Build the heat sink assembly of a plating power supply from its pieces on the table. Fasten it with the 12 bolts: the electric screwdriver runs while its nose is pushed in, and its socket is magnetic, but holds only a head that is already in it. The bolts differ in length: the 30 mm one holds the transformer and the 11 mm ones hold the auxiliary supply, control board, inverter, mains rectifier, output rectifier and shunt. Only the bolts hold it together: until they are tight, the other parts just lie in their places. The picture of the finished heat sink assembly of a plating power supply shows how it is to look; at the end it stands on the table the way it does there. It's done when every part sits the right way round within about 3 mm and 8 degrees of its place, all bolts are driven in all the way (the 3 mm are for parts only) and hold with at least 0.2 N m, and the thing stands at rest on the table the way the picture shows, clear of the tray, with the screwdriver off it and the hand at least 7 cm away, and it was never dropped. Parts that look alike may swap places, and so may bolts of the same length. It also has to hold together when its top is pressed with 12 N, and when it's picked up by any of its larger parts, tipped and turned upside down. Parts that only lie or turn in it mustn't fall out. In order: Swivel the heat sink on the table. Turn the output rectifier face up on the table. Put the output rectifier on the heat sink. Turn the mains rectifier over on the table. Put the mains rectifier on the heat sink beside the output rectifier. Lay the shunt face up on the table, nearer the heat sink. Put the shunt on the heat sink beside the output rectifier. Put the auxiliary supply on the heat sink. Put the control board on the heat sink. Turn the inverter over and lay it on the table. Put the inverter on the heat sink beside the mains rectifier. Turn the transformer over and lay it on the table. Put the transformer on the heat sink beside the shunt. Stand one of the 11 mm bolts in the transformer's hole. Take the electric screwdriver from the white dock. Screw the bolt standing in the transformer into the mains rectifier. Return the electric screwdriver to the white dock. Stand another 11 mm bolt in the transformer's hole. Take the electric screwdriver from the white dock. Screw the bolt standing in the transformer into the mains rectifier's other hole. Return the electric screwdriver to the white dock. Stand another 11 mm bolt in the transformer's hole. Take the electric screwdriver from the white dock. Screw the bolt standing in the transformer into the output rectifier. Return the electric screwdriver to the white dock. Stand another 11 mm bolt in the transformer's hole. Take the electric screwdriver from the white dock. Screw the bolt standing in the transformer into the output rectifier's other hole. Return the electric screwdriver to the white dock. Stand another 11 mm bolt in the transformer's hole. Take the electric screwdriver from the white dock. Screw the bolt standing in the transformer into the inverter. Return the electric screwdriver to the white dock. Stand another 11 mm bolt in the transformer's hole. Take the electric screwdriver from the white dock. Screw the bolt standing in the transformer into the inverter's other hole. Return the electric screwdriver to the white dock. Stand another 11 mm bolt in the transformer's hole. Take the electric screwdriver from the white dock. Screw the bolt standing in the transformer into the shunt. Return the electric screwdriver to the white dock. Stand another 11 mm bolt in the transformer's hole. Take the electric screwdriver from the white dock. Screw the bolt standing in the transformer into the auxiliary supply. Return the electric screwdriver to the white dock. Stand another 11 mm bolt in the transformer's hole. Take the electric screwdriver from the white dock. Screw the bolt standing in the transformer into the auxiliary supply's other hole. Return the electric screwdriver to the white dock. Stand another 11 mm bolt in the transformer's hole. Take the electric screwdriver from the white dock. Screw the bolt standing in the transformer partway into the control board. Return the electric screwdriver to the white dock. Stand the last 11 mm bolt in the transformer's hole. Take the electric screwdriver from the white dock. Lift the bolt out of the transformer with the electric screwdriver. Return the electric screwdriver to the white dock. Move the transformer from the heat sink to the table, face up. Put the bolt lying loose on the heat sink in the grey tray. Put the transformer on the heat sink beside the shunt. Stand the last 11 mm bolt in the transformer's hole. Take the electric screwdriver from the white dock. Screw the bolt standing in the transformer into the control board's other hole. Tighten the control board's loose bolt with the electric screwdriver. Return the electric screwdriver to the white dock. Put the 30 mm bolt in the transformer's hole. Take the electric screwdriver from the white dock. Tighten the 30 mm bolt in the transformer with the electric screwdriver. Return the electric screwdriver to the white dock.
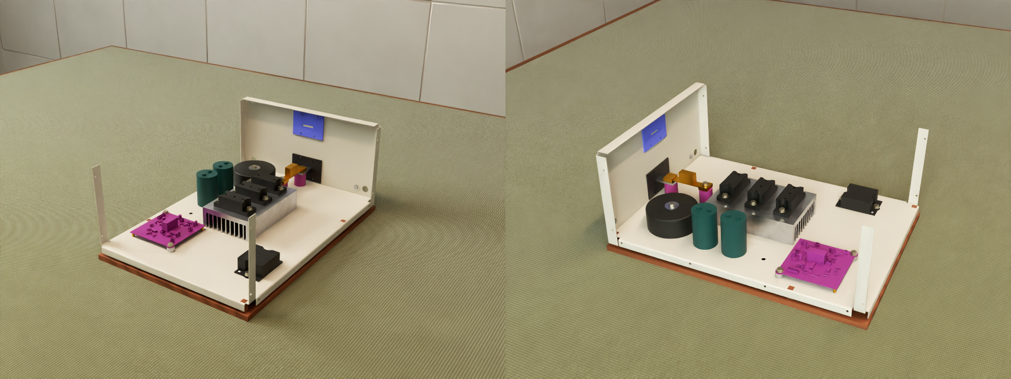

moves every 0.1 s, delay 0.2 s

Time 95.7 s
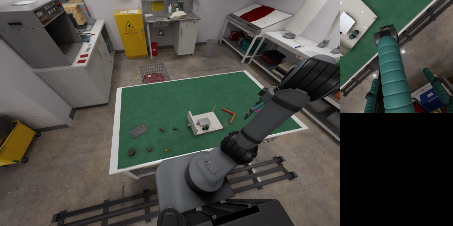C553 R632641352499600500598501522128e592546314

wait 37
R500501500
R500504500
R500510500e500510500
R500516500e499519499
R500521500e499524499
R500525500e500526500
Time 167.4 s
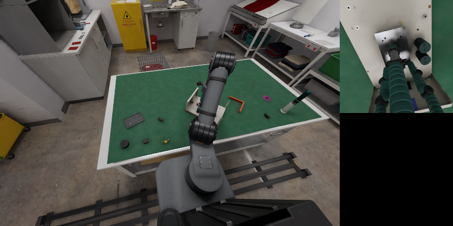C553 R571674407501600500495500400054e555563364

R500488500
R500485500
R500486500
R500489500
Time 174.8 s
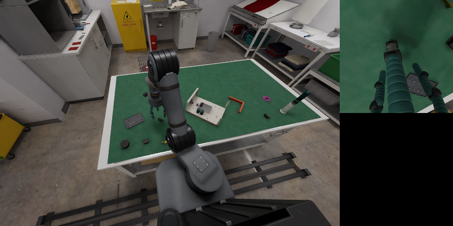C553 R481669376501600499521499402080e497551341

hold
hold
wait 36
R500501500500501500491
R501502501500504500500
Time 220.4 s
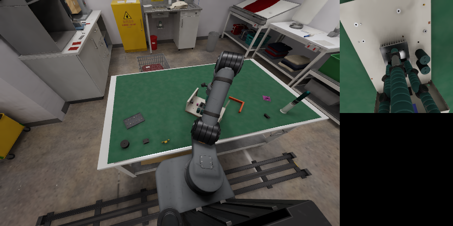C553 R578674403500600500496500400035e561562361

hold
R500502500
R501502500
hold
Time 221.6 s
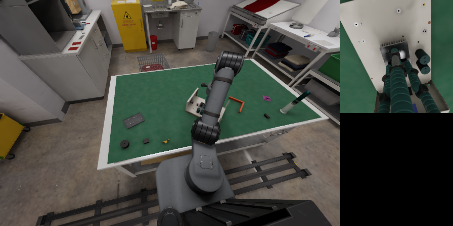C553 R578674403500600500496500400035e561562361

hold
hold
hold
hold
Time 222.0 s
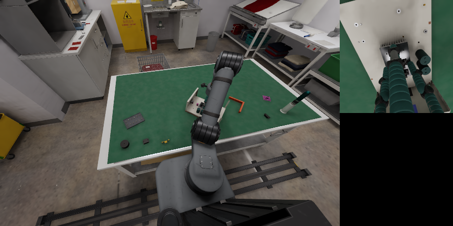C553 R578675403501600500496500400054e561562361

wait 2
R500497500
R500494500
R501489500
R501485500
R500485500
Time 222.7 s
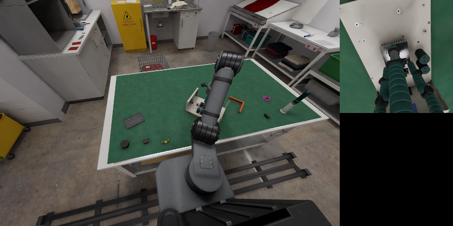C553 R578673403501600500495500400054e560561361

R500488500
R500493500
hold
hold
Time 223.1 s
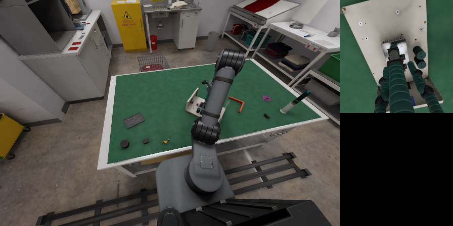C553 R579667403501600501496501400054e560559358

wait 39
R499500500
R494500497
R487499493
R477498486
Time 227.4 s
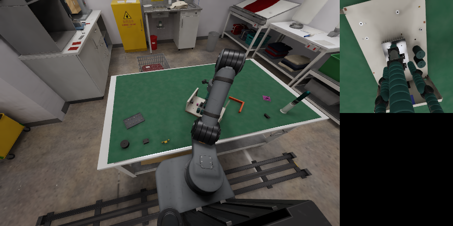C553 R578667403501600500496500400054e559558358

R467497481
R460496477
R457495475
R456495474
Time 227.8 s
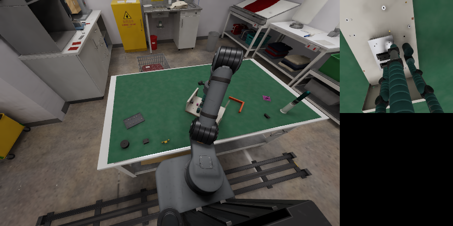C553 R569666397501600501496501400054e553554354

R456496474
R456496474
R457496474
R459496476
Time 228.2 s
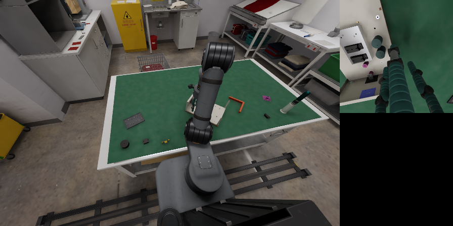C553 R550664386501600501495501400054e540547345

R464497478
R473498484
R483498491
R493499496
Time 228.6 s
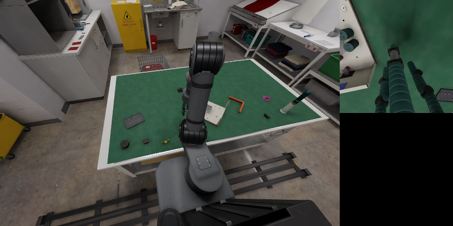C553 R532662375502600501496501400054e528544336

R498500499
hold
hold
hold
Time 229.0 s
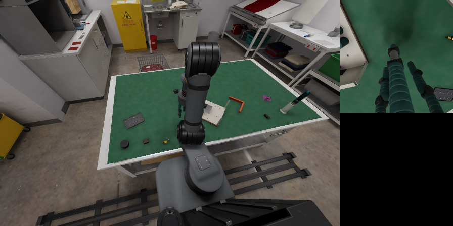C553 R527662372501600500495500400054e525543334

B500496500
B500487500
B500474500
B500461500
B500451500
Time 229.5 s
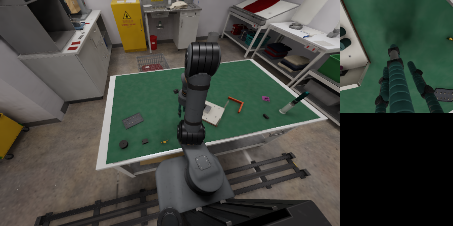C553 R528662373502600500495500400054e525543334

B499444500
B499439500
B500438500
B500440500
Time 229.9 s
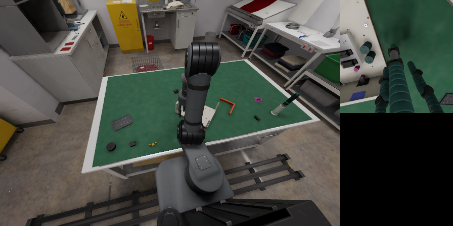C553 R528662373501600500496500400054e522543333

B500445499
B499452499
B499461500
B500473500
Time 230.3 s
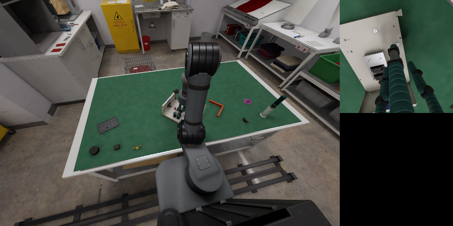C553 R527662372501600500496500400054e522543333

B500486500
hold
hold
hold
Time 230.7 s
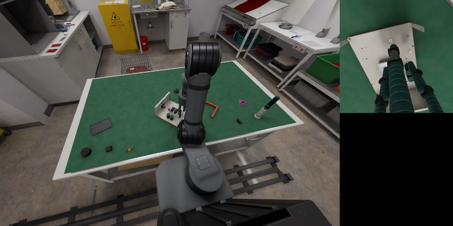C553 R527662372501600500496500400054e525543334

hold
hold
hold
hold
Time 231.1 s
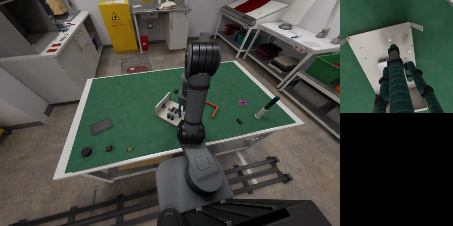C553 R527662373501600500496500400054e525543334

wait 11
R500498500
R500492500
R497485498500499500500
R491480494500498500500
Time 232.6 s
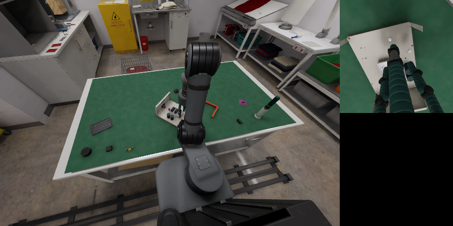C553 R527661372501600500496500400054e525543334

R482480490500495500526
R471486484499492500500
R463493478499491500500
R458498475499490500500
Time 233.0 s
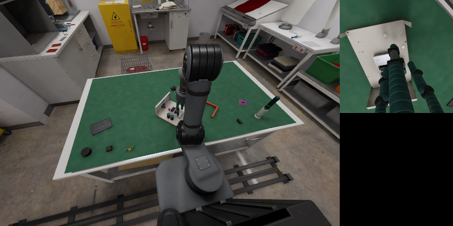C553 R523654370501600501499501400055e523541325

R456500474499488500500
R455501474499488501500
R456500475499488501500
R456500475500488501500
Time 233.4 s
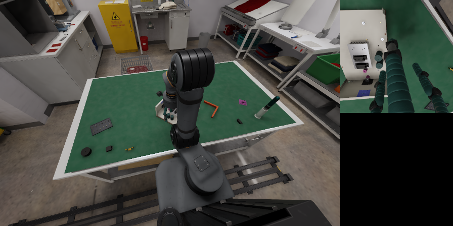C553 R503652358502600500518500402080e515540316

R455500474500489501500
R455500474499489501500
R456500475499488501500
R456500476499488501500
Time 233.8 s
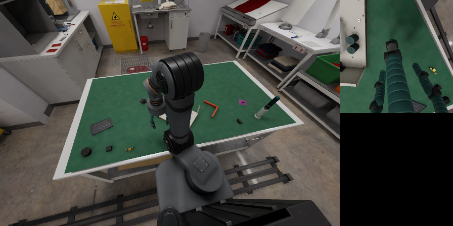C553 R484652347501600500535500406080e507539309

R456499475499489501500
R455499474499489501500
R456501474500488501500
R457505475500488501500
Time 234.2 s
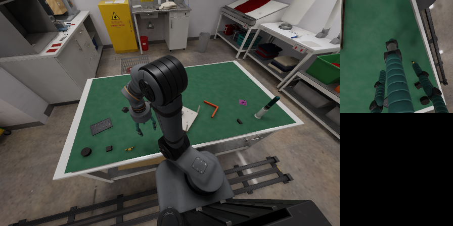C553 R464652336501600500551499414080e498540305

R459511476499490501500
R462519479499491501500
R465525481500491501500
R469528483500492501500
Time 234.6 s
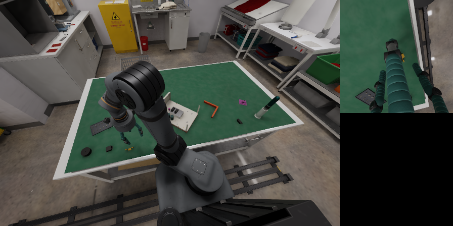C553 R446655325501600499564499423080e485542303

R476526486500494502500
R484519491500496502500
R491511495500497502500
R496504499500499501500
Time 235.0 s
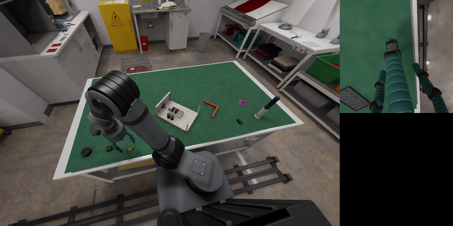C553 R435666318502600499572498430080e470548303

hold
hold
R501500500
hold
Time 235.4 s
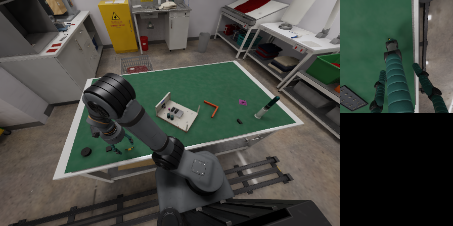C553 R432668317501600499573499432080e466549302

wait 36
R500500500500500500504
R500501500500496500500
R501501500500492500500
R501501500500484500496
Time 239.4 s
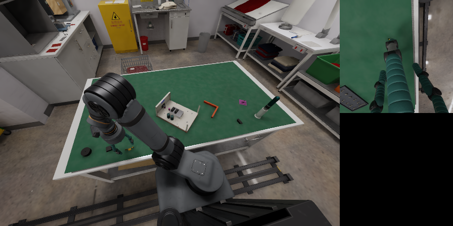C553 R432668317500600499573499432080e467549303

R501502499500475500500
R502503498500468500500
R502504499500464500500
R502504499500463500500
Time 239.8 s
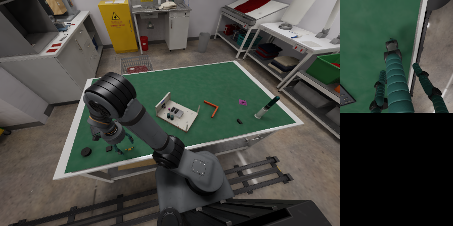C553 R433669317500600500588499452081e467549303

R502504499499462500500
R502503498499462500500
R502503498500462500500
R502503499500462500500
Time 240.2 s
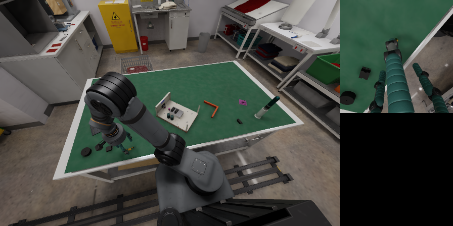C553 R434671316501600500600499507081e467550305

R502504499500462500500
R502504499499462500500
R502503499499462500500
R501503499500462500500
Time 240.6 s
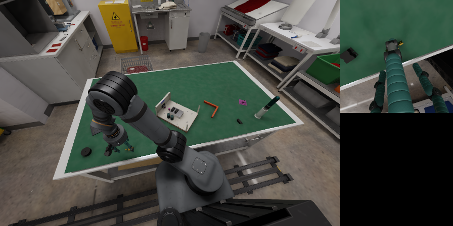C553 R435672315501600500579500561081e467550306

R502504499500462500500
R502504499500462500500
R502503499500462500500
R502503499500464500500
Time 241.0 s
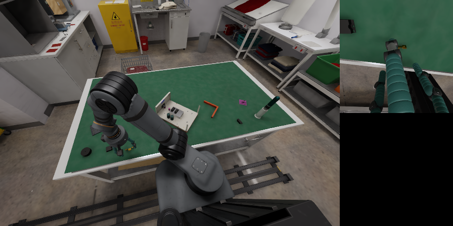C553 R435674315501600500532500595081e467551307

R502503499499468500500
R501503499499476500500
R500502500500484500500
R500501500500492500500
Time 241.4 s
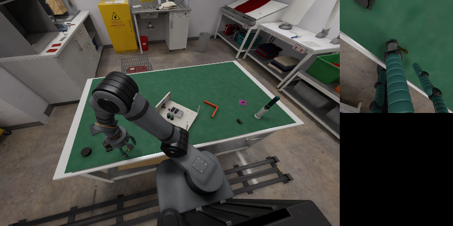C553 R436675315500600500479500598081e467552308

hold
R500500500500500500500
hold
hold
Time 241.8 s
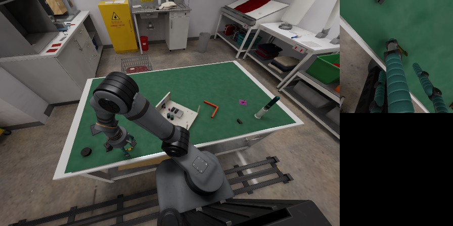C553 R436676315500600500464501593081e467552308

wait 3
R500504499
R500509499
R500513499
R500515499
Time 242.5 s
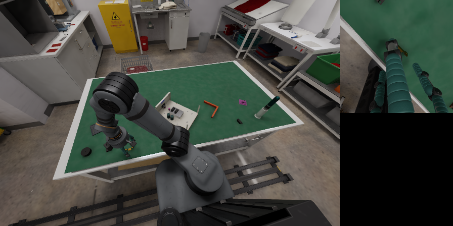C553 R436677314500600500464500593081e467553308

R500515500500501500500
R500512500
R499507500
R500504500500500500478
